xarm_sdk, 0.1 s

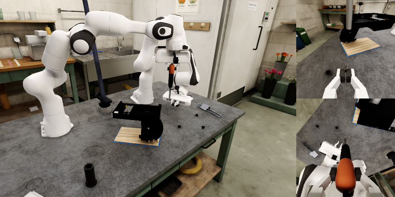R 453 227 394, -1 0 -100, -62 -79 0, 34. L 435 292 131, 34 -91 -23, -94 -34 0, 2. Camera 1133 -550 649, -69 60 -41, 65 76 2
right.set_servo_cartesian([452.9, 226.7, 394.4, 179.9, 0.6, -38.0])
right.set_gripper_position(365)
left.set_servo_cartesian([434.8, 292.0, 131.3, -179.6, -77.0, -70.3])
left.set_gripper_position(19)

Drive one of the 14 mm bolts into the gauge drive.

right.set_servo_cartesian([444.3, 262.5, 378.4, 179.9, 0.6, -26.0])
right.set_gripper_position(0)
left.set_servo_cartesian([434.9, 292.1, 131.2, -179.6, -77.0, -70.4])
left.set_gripper_position(0)
